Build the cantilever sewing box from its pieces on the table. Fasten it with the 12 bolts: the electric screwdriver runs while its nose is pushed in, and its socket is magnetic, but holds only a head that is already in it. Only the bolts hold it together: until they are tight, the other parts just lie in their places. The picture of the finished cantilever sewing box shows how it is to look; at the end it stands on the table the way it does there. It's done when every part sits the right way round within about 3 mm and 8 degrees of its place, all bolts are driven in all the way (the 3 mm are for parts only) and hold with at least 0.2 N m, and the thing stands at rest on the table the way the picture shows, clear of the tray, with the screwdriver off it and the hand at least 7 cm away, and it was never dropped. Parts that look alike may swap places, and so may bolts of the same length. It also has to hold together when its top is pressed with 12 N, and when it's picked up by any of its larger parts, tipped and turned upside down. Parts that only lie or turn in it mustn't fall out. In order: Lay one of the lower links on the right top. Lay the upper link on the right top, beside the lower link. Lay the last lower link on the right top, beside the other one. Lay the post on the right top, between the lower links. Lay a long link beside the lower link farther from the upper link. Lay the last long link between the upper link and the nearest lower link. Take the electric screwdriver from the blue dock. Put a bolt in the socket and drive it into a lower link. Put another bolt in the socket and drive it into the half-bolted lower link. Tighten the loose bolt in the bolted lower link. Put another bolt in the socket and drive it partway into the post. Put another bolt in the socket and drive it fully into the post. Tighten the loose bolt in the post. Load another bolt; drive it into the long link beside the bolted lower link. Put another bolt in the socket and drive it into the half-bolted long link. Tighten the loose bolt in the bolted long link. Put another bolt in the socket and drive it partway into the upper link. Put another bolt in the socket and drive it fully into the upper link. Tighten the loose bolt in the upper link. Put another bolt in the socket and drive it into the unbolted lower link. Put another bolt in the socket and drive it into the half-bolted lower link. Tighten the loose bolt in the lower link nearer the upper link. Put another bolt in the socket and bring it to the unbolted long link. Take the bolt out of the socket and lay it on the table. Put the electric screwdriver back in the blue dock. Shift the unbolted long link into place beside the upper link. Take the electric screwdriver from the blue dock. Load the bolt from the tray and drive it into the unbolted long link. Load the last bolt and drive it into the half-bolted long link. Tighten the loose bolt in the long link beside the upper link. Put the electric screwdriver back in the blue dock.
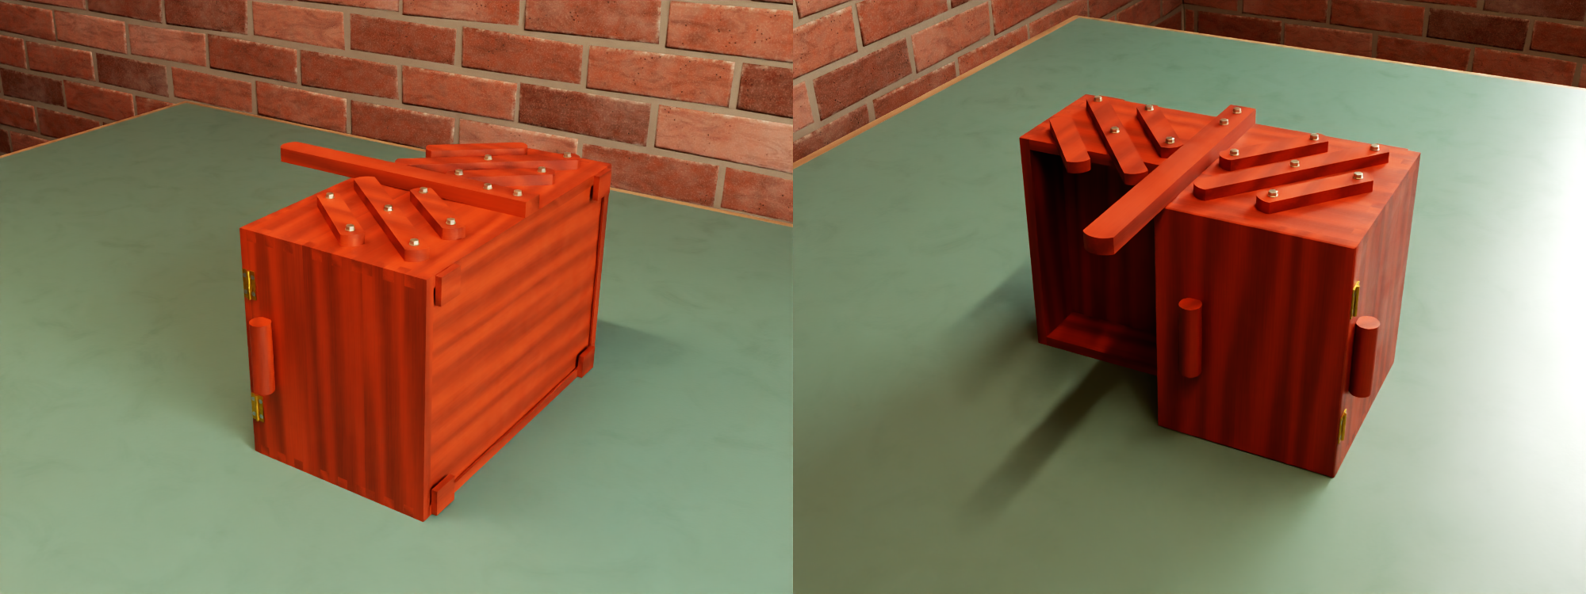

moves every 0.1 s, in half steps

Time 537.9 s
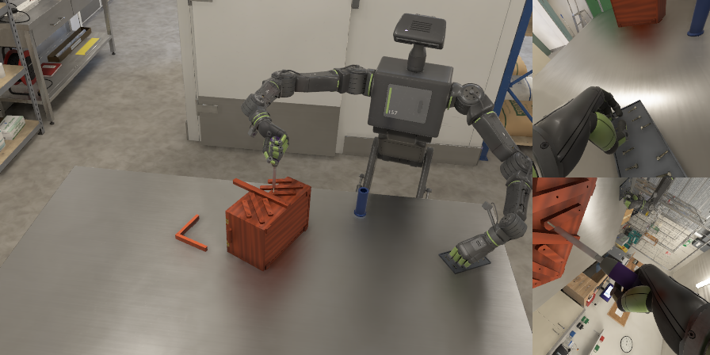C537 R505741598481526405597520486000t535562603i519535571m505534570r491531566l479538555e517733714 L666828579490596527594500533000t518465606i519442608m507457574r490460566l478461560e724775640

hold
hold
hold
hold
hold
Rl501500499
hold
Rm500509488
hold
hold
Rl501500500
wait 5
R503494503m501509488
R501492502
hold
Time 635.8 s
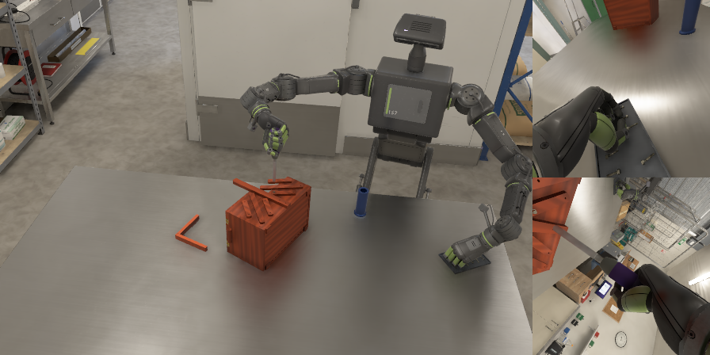C537 R505733598482522404597518485000t535562603i519535571m505534570r491531565l479538554e517736712 L665834585487595527595504531000t518463606i518443608m506457574r490460566l479461559e727779643

Rr500512487 L500500503
L500502503t500497501i501504500
Lt500496501i501505500
Li501505500
Lt499496500
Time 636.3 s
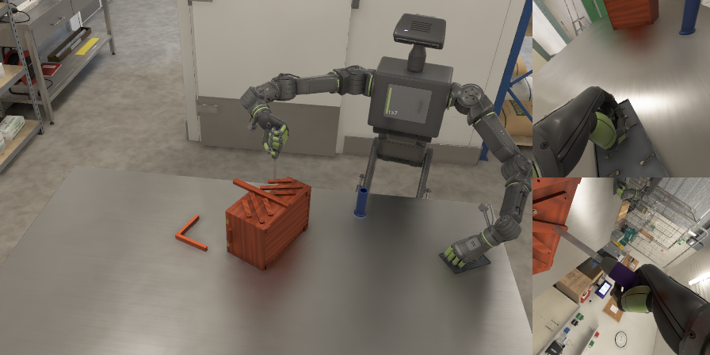C537 R505733598482522404597518485000t535562603i519535571m505534570r491531566l479538554e517736712 L665834585487595527595505531000t518460607i519447608m506457574r490460566l479461559e727779643

Rr499512486 Lt500497497i500504497m500500499r500500499
Lm500500498r500500498l500499499
Lm501500497r500500497l500499498
Ri502509487 Lt501496497l500500498
Lt501495497i501504497m500500497r500500498l500500498
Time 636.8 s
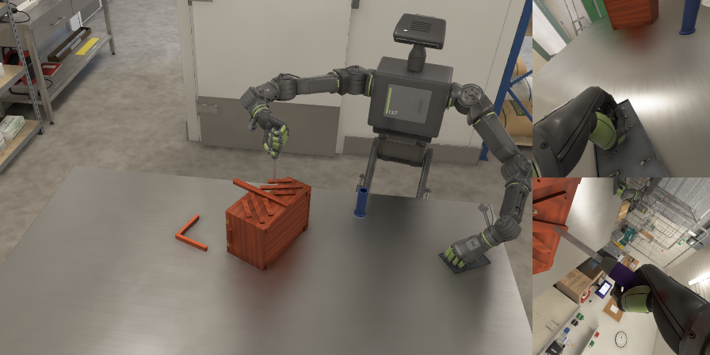C537 R505733598482522404597518485000t535562603i519535571m505534570r491531566l479538554e517736712 L664834585487595527595505531000t518460606i519447608m506457572r490460564l479460558e727779643

Lt501494497i501505497r500499498l500500498
Rr498512486 Lm500500497l500499498
Lt500493497i501506497m500499498r500499498l500499498
Lt501493496m500499498r499499498
Lt501492496i502507496m500499498r499499498l500500498
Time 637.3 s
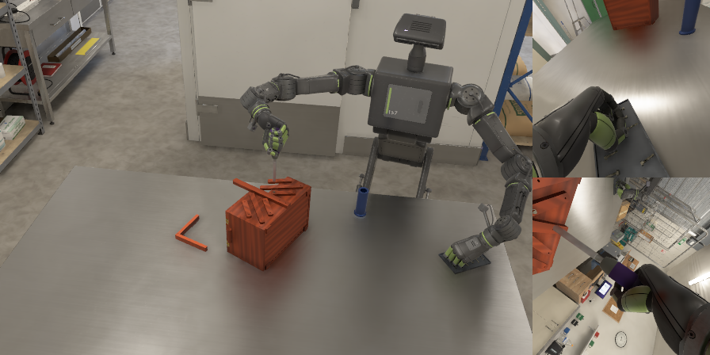C537 R505733598482522404597518485000t535562603i520535571m505534570r491531566l479538554e517736712 L664834585487595527595505531000t518460606i519447608m506456568r490459561l478460555e727779643

Lt501491495i502508495r500499498
Lm500500498
Lt501490494i499510494l501499499
Lt502489494r500500499
Rr499512486 Lt502492496m500500499r499500498l500499499
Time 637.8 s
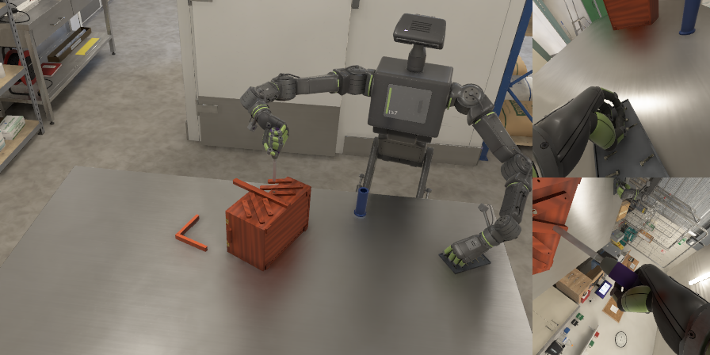C537 R505733598482522404597518485000t535562603i520535571m505534570r491531566l479538554e517736712 L664834585487595527595505531000t517458604i522448608m506456565r490458559l479459553e727779643

Lt503491496i500511493
Lt503490495i501511493m500499499r500499499l500500499
Li502512492m500499499r500499499
Li501511493m500500499
Lm500500499
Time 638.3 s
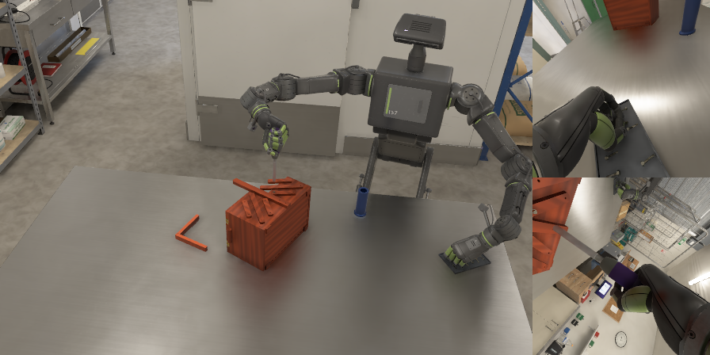C537 R505733598482522404597518485000t535562603i520535571m505534570r491531566l479538554e517736712 L664834585487595526595505531000t516458605i520449607m506455564r490457557l478459552e727779643

Ri501509486 Li502511493
L503504503t504489494r500500499
hold
Ll500499499
hold
R504496502 Lm500500499
R517496502 L503500503
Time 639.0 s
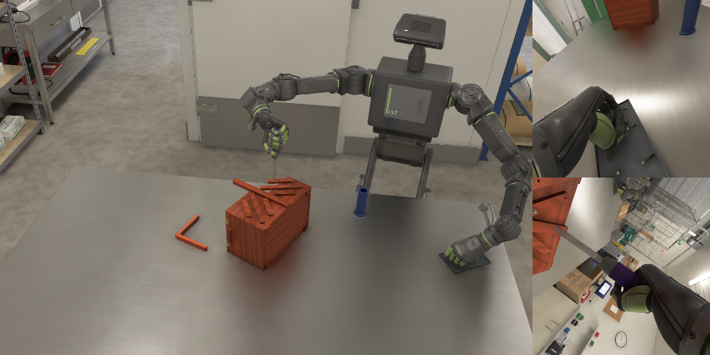C537 R505733598482522404597518485000t535562603i519535571m505534570r491531566l479538554e517736712 L665834585487595526595505531000t516458605i520449607m506455563r490457556l478458551e727779643

R535496502502496499500 L503496503
R555498501500494497500m499509489 L503490503
R572496500500494497500 L501480502
R591496500500492497500 L498460504501496502500
R601496500501490494500 L495448507505490506500
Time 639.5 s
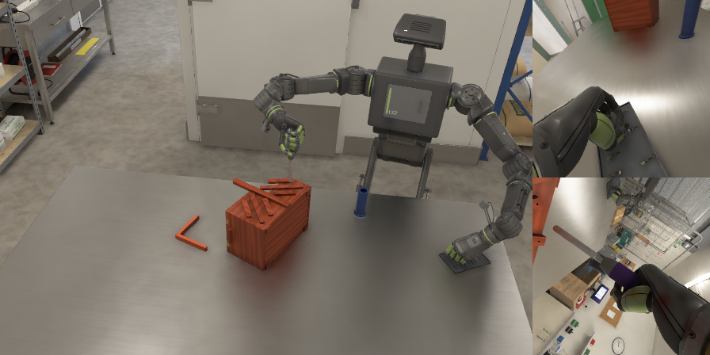C537 R522733597487522403598516490000t535562603i519535571m505534570r491531566l479538555e516737714 L664830586486595527595504532000t516458605i520449607m506455562r490457556l478458551e729778643

R604498500501490494500i502509486m500509488 L490454510512480511500
R605498499499490496500 L484466516517470514500
R607500500499490496500 L481474518520466515500
R605498501502490496500 L481478518520466515500
R604496500502490496500 L483480520520466515500
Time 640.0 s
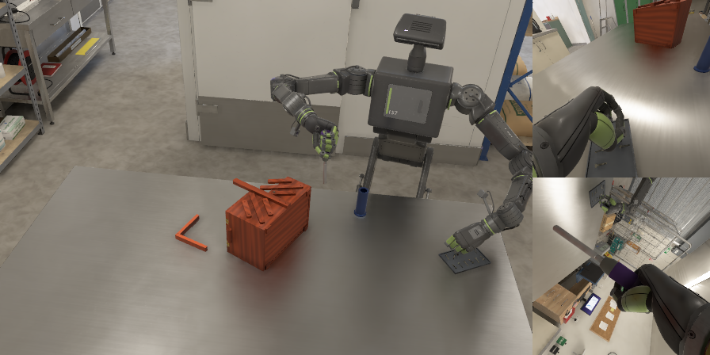C537 R550733596496523403599512499000t535562603i520535571m505534570r491531566l479538555e517737713 L659820589467588535582508556000t516458605i520449607m506455562r490457556l478458551e736777648

R604498500499490496500 L483482520518466516500
R602498498499490496500 L484482518520468517500e528496521
R602498498501490494500m501509488e517484468 L483482520520468517500
R605498499501490494500 L480482519520468517500
R605500501499490496500 L478484521519470520500
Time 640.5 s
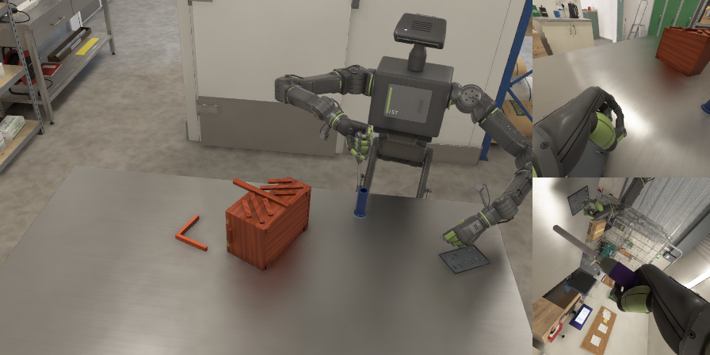C537 R579734594506522403599507507000t535562603i520535571m506534570r491531566l479538555e521734705 L654815594444574536560506580000t516458605i520449607m506455562r490457556l478458551e743776654

R602500501500490497500r500512486 L478486523521470522500
R602498501502490496500 L476486525520472525500
R605496501501490494500m500509488 L476488525520476527500
R602498501499490496500r499512486 L476488525520478527500
R602500501499488496500 L473490527520480530500
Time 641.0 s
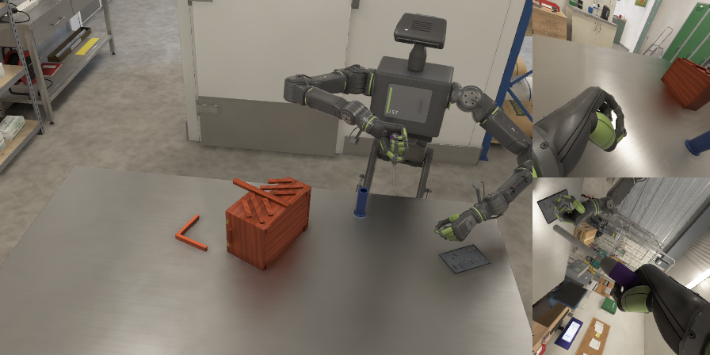C537 R605734593514521403599504516000t535562603i520535571m506534570r492531566l479538555e530728693 L647812599422554532539501592000t516458605i520449607m506455562r490457556l478458551e748778660

R598506502501488494500 L472492526517482533500
R587528501501486494500 L470496527517484536500
R568552501499482493500 L472496529517486536500
R540578501500480490500 L470496530517488536500
R513592503501480489500r498512486 L470494527515488534500
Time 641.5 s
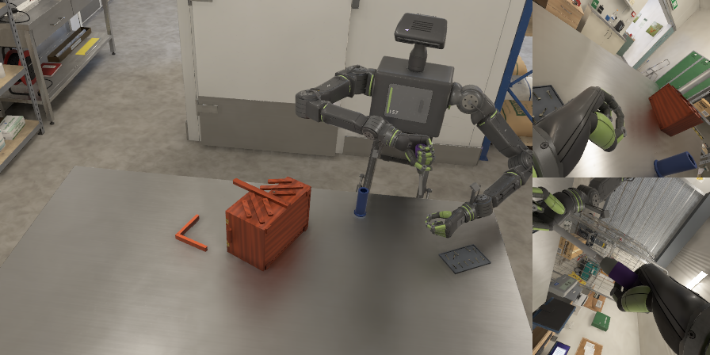C537 R629745593531519407595498531000t535562603i520535571m506534570r491531565l479538555e539741682 L639809606405518525524494597000t516458605i520449607m506455562r490457556l478458551e745792670

R501580504501484492500 L474488522512488527500
R501554504498488494500m499509488 L480482517508492519500
R504528505 L488482510505496512500
R503514503 L494486505
R501504502 L496488501
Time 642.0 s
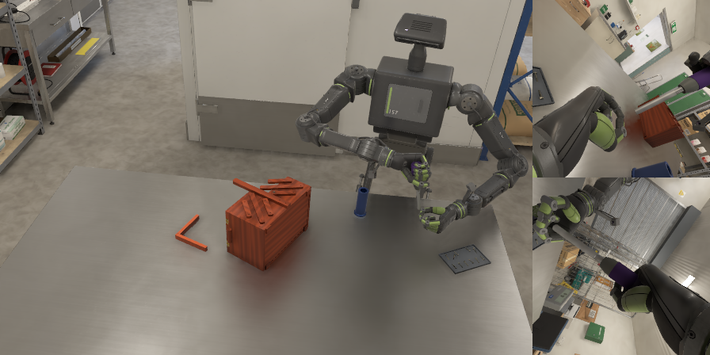C537 R630759593540517410592494540000t535562603i520535571m505534570r491531565l479538555e542762683 L634806610402501519519490598000t516458605i520449607m506455562r490457556l478458551e741799676

R500504503 L498492501
Rm500509488
hold
hold
hold
Rr499512486
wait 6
Ri501509487
hold
R500494503
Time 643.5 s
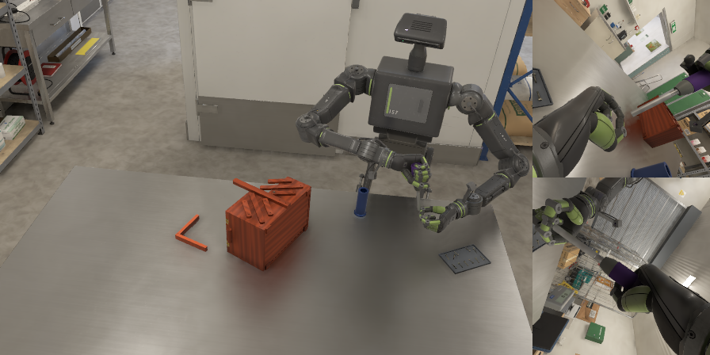C537 R630760593540517410592494539000t535562603i519535571m505534570r491531565l479538555e542762683 L634805609402501519519490598000t516458605i520449607m506455562r490457556l478458551e741798676

Rm501509488 L500502503
R498492504t499503499 L500506503
R497490503 L501508502499502498500
R497488503m500509488 L506506498497504497500
R494486505501500502500t499503498 L511504494494510492500
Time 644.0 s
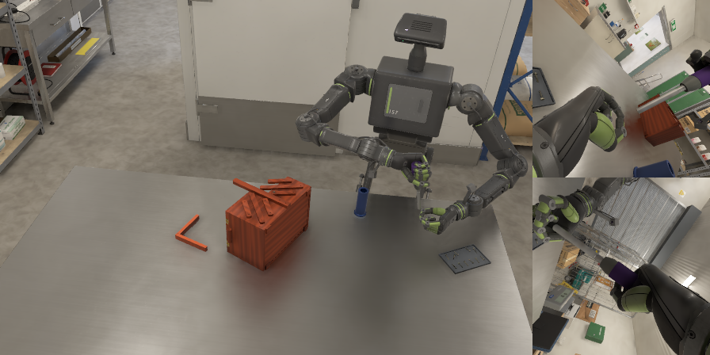C537 R630759593540517410592494539000t535562604i519535571m506534570r491531565l479538555e542761683 L635807609402503521521491597000t516458605i520449607m506455562r490457556l478458551e740799676

R485484513 L513496487487520485500
R471480521500500503500 L517488480481526477500
R456476531499500506500 L521484478480528475500e510456443
R447472539501500507500 L520484481481530474500
R443472542501500507500 L520484481481530474500
